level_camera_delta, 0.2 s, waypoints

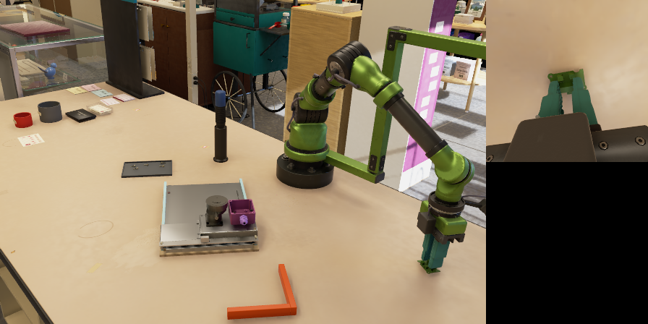R 424 633 841, -1 100 1, -22 -1 98, 17. Camera 658, 1 44 90, 100 -2 0

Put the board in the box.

R491486508500500500483
